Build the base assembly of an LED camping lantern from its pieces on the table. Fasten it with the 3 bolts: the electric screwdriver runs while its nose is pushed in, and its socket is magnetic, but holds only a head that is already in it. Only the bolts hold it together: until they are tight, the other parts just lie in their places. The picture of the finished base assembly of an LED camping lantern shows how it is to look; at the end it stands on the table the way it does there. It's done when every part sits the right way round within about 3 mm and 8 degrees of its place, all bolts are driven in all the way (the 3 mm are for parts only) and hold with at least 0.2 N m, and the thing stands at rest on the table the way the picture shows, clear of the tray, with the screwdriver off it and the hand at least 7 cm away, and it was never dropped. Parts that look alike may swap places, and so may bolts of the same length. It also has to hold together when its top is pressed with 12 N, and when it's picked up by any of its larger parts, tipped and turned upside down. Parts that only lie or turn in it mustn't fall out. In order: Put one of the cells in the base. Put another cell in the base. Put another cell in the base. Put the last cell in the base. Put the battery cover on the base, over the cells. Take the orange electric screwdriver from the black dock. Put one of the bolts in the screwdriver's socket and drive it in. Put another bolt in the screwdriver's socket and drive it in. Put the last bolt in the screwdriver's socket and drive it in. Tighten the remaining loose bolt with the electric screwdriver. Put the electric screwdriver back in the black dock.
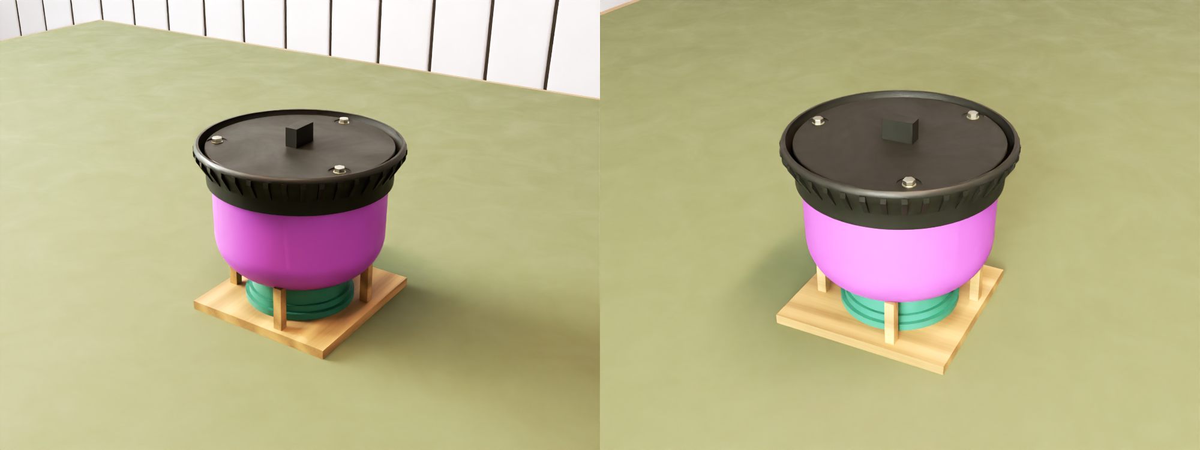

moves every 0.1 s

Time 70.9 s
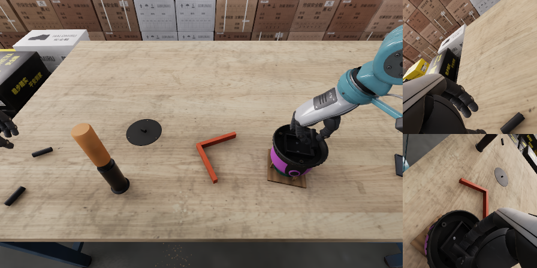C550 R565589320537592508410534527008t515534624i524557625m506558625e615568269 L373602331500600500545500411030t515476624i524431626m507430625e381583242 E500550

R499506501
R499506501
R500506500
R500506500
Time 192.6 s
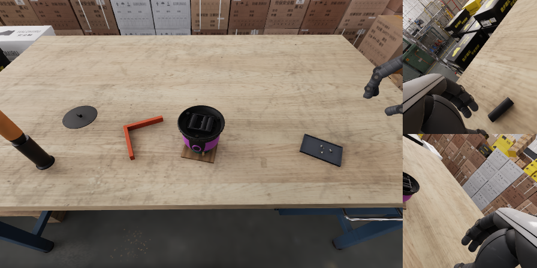C550 R590564321491598519460479589029t515525624i524569625m506569625e636556236 L322617309500600500595500469030t515476624i524431625m507431625e367545235 E500550

L502505516499499500500
L504508521
L503509522500499500500
L502510516
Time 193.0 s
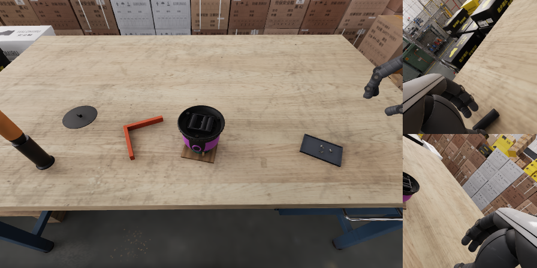C550 R590564321491598519460479589029t515525624i524569625m506569625e636556235 L323620318501600499595499470030t515476624i524431625m507431625e369554241 E500550

L502512508
L501508503
hold
L500500500
hold
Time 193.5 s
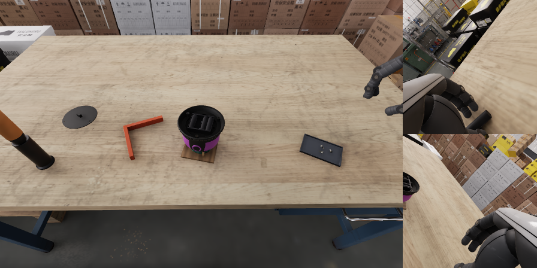C550 R590564321491598519460479589029t515525624i524569625m506569625e636556235 L324623319500600499595500470030t515476624i524431625m507431625e370557244 E500550

hold
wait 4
L499502500
L499503499
L500504499
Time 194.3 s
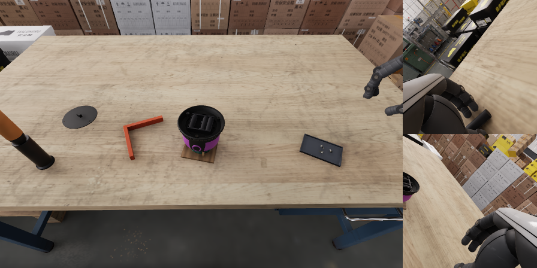C550 R590564321491598519460479589029t515525624i524569625m506569625e636556235 L324624319500600499595500470030t515476624i524431625m507431625e370557244 E500550

L500504499
L500505500
L500500500
hold
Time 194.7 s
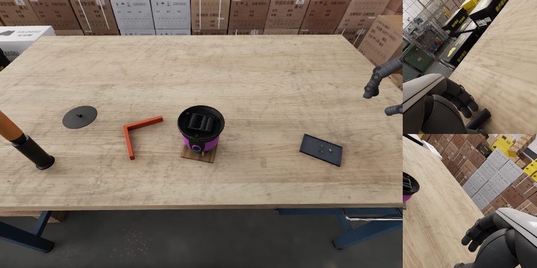C550 R590564321491598519460479589029t515525624i524569625m506569625e636556236 L323624319500600499595499470030t515476624i524431625m507431625e370558244 E500550

hold
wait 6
Lt500497500i500502500m500502500
Lt500494500i500505500m500505500
Li500505500m500505500
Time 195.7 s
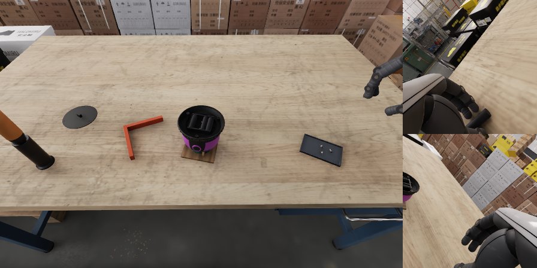C550 R590564321491598519460479589029t515525624i524569625m506569625e636556236 L324624319500600499595500470023t515473625i524434626m507434625e370558244 E500550

Lt500495500i500505500m500505500
Lt500495500i500505500m500505500
Lt500495500i500506500m500505500
Lt500495500i500506500m500505500
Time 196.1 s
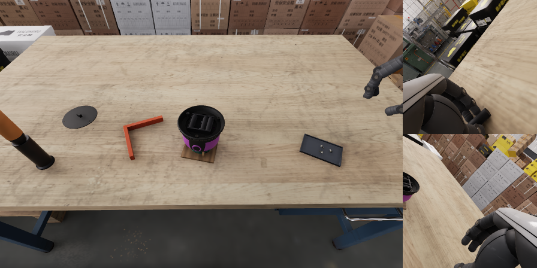C550 R590564321491598519460479589029t515525624i524569625m506569625e636556236 L324624319500600499595500470012t516468625i524440626m507440626e370558244 E500550

Lt500495500i500506500m500506500
Lt500497499i499502499m500501499
Lt500492497i499503498m500503498
Lt501486495i498505497m499505497
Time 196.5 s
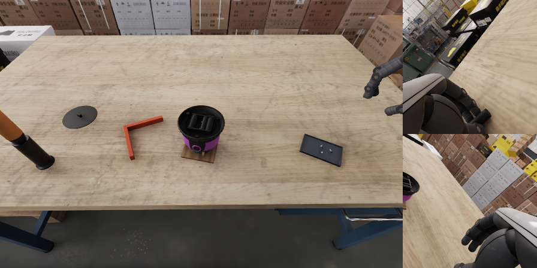C550 R590564321491598519460479589029t515525624i524569625m506569625e636556235 L324624319500600499595500470010t515467625i524442625m507441625e370558244 E500550

Lt501486495i499506498
Li499507498m499506497
hold
hold
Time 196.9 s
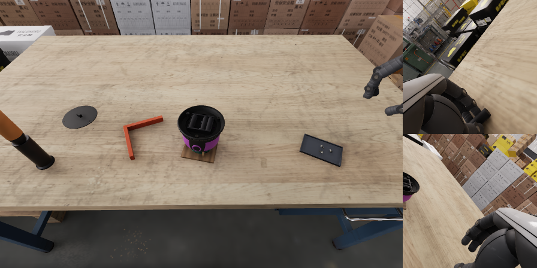C550 R590564321491598519460479589029t515525624i524569625m506569625e636556236 L324624319500600499595500470009t515466624i524442625m506442625e370558244 E500550

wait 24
Li498507497
hold
hold
Lt501487496i499507498
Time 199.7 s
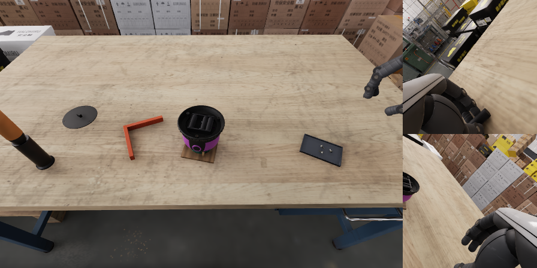C550 R590564321491598519460479589029t515525624i524569625m506569625e636556235 L324624319500600499595500470009t515466624i523442625m506442625e370558244 E500550

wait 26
Li498508497
hold
hold
hold
hold
hold
hold
hold
hold
hold
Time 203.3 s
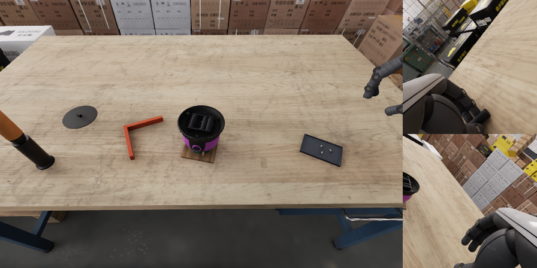C550 R590564321491598519460479589029t515525624i524569625m506569625e636556235 L324624319500600499595500470009t515466624i523442625m506442625e370558244 E500550

hold
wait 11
L500495500
L500486500t500488497
L500474501499502499500
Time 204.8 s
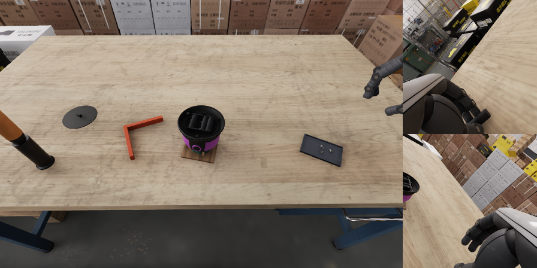C550 R590564321491598519460479589029t515525624i524569625m506569625e636556235 L324620318500600499595499470009t514466624i523443625m506442625e370556243 E500550

L499462501497507497500t501487496
L499455501496511495500i499507498
L499451500496513494500
L500450501495514493500
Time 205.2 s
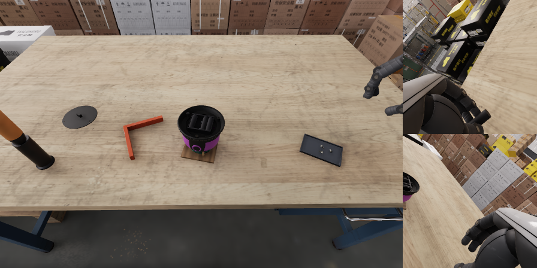C550 R590564321491598519460479589029t515525624i524569625m506569625e636556236 L323601319507600493589491456009t514466624i523443625m506442625e369550242 E500550

L499450501495514493500
L500451501496515494500
L501450501496515494500
L506451502496516495500
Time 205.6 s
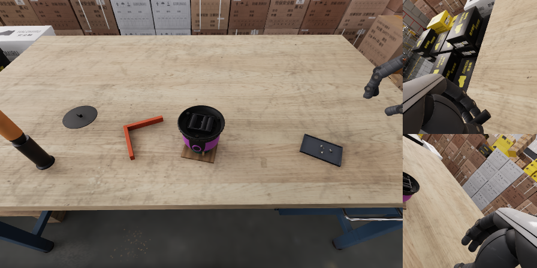C550 R590564321491598519460479589029t515525624i524569625m506569625e636556236 L324580319514598485576480439009t514466624i523443625m506442625e370548249 E500550

L515454504496516495500
L525460504497516495500
L536468506497517495500
L544479507497517496500t502487496
